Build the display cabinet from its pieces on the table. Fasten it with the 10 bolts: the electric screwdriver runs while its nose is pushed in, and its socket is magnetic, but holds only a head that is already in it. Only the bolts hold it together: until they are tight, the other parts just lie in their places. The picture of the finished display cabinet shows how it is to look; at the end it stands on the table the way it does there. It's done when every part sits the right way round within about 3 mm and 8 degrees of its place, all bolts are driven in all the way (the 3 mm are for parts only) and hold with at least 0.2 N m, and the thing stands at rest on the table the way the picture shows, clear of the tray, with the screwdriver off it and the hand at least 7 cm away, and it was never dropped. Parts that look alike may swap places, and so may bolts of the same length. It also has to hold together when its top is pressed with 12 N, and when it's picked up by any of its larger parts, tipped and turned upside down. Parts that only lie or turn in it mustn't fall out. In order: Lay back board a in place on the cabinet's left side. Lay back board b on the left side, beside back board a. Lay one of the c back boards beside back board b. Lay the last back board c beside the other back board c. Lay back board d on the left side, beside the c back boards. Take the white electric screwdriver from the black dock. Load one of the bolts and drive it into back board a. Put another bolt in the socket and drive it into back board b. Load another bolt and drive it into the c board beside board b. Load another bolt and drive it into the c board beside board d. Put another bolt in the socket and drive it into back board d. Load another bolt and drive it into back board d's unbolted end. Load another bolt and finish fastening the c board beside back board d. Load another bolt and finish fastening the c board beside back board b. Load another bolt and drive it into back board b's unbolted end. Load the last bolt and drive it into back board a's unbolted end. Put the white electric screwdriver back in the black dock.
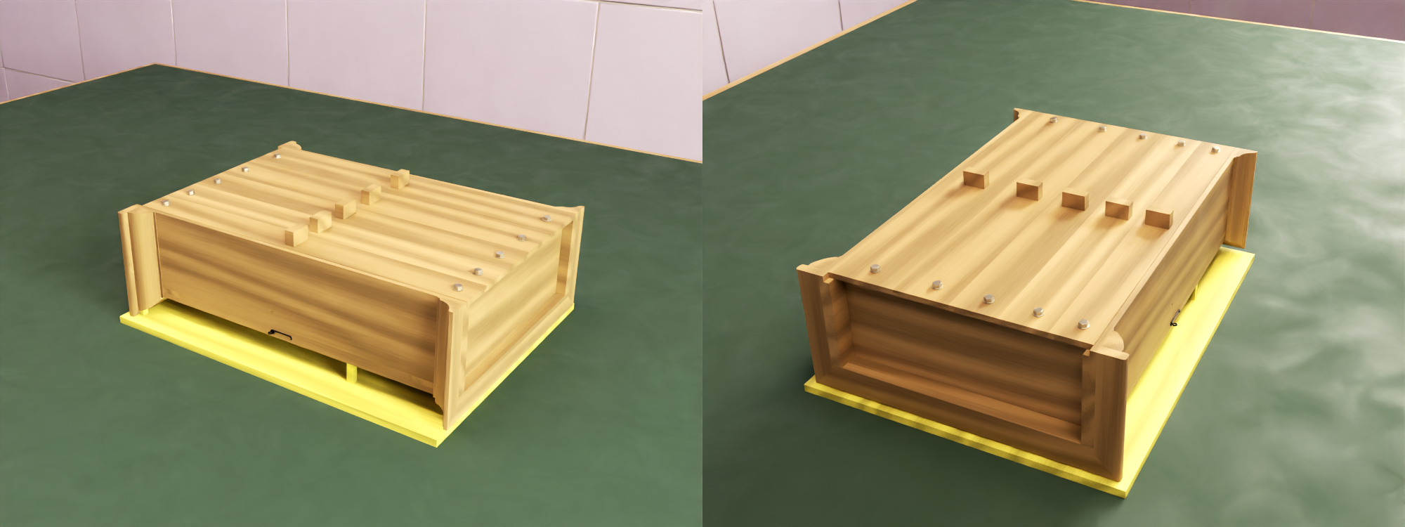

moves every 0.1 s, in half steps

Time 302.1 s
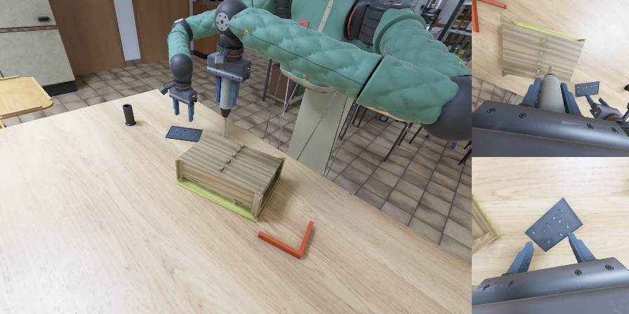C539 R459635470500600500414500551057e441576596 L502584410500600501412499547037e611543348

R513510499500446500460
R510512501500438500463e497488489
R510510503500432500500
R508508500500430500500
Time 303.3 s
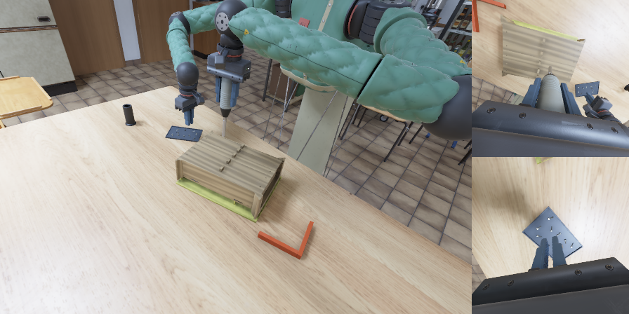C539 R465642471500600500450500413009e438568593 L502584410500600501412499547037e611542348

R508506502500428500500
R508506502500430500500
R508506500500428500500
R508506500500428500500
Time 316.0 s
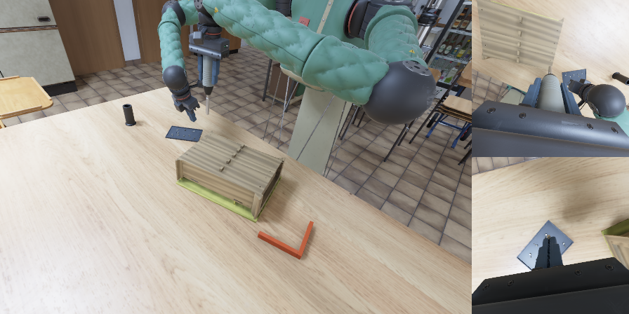C539 R467638475525593527574499433001e434555581 L486577433500600501412499547037e584541356

R492464506527556468500 L450484580498500501500
R491462502524556465500 L450482578
R490464499520554464500 L453484575e418494542
R486466496517556461500e505528520 L457486569
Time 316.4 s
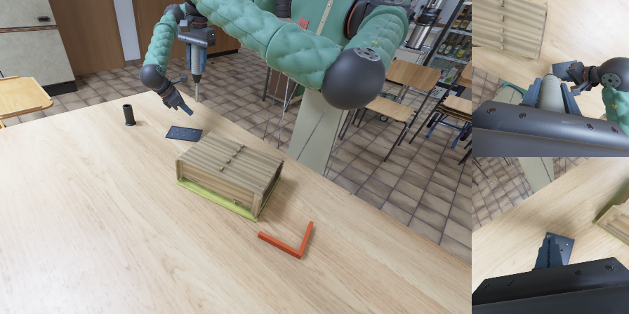C539 R465630476559577525540500408001e435559584 L475575450499600499412500547037e565539365

R483468493513556458500 L464490559
R482464489507556456500 L471490546
R486470484503556457500 L482498537
R485464477499556458500 L488498524
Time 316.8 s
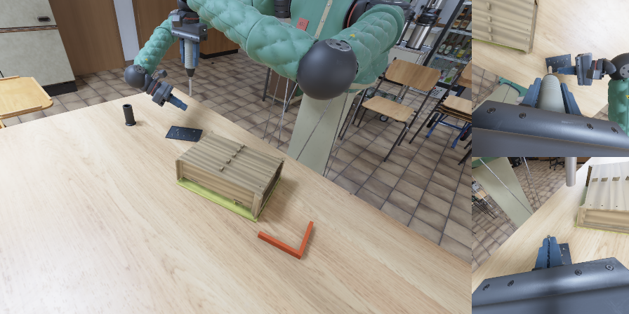C539 R461622473587549494493500400001e437565594 L467574461499600499412500547037e555538372

R491464471494552459500e518542540 L494500513
R508472469491548464500 L500500506
R523480467491542471500
R528488472490534477500
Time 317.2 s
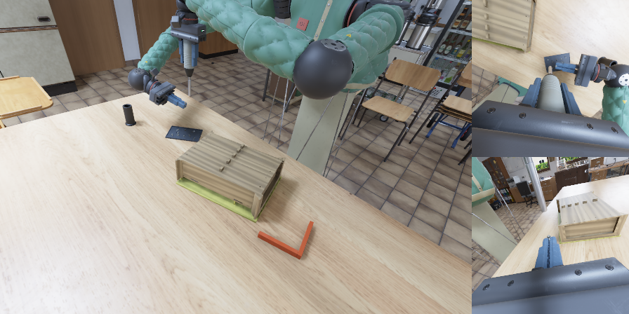C539 R463617466589525462460501408001e441573605 L467575463499600500412499547037e553539373

R530492479492524483500
R528496487496512493500
R523496492
R514498495
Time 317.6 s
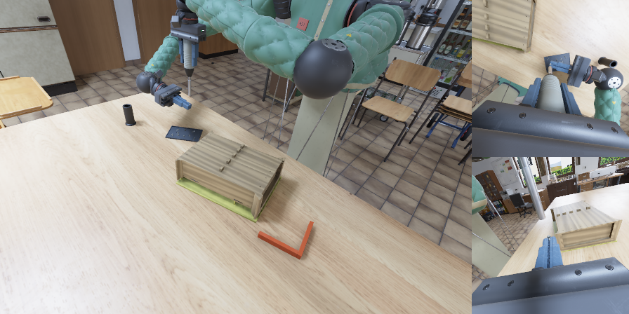C539 R467616463587519454453501412001e444578609 L467575463499600500412499547037e553539373

hold
hold
hold
hold
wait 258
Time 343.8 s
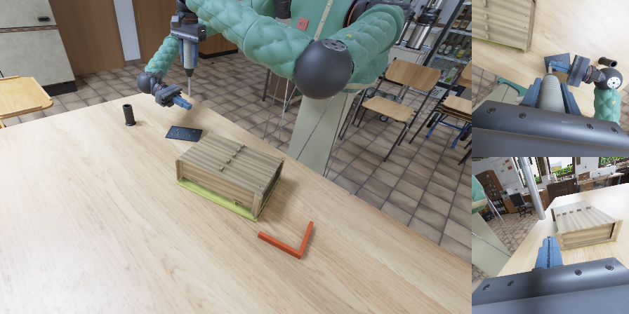C539 R468616463587519454453501412001e444578609 L467575463499600500412499547037e553539373

hold
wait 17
L498496491505488497500
L491500479515470491500
L485508471521456485500
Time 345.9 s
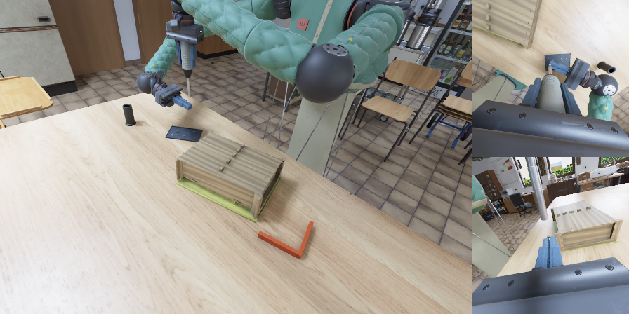C539 R468616463587519454453501412001e444578609 L465576460504600507405501533037e554541372

L487516470524448479500
L489524472522448479500
L490530475518452480500
L494528484510468484500
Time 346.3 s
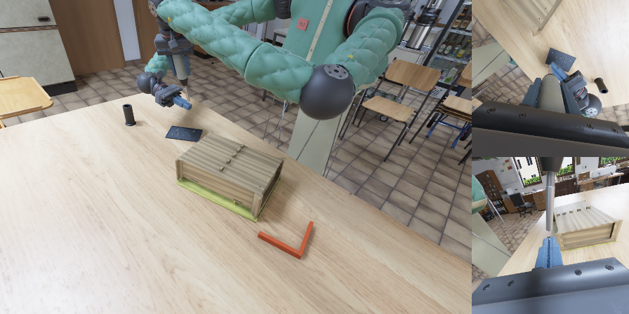C539 R468616463587519454453501412001e444578609 L462582454513596525401515498037e558550371

L500520494
L502510501
L504502501
L505498503499500502500
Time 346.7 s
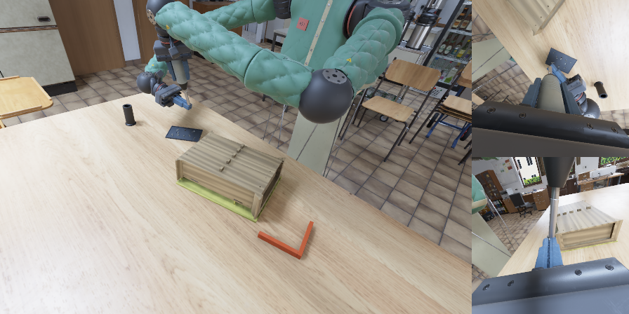C539 R468616463587519454453501412001e444578609 L461585454514596526401516495037e558553371

L507496506495500503500
L512492516487500509500
L519488528476500514500e484472506
L522488535469500517500
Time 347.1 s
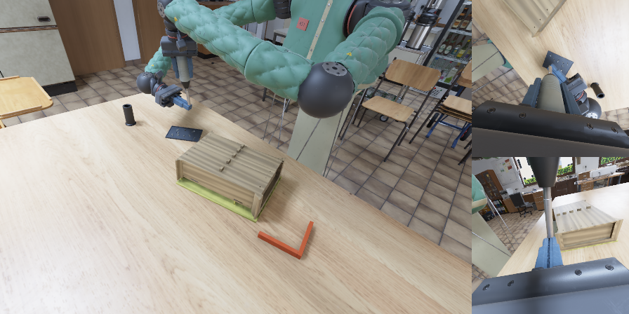C539 R468617463587519454453501412001e444578609 L463585457508598516401509494037e557549371

R502492501 L521490537469500517500
L516494527478510513500
L510498511490524506500
L504500499500534500500
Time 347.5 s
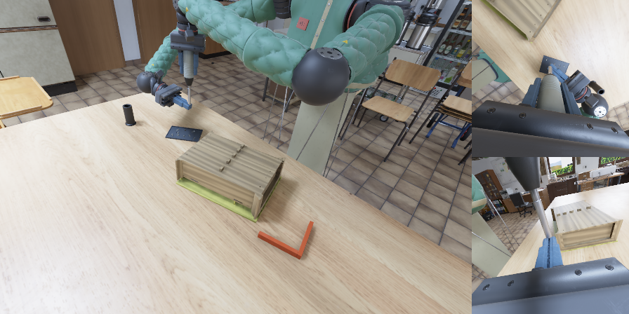C539 R468616463587519454453501412001e444577609 L466584463499600499400499505037e553543373

R503496497 L501498496502536499500
L502498499500536500500
L502498501499536502500
L502498501500536500500e498498501
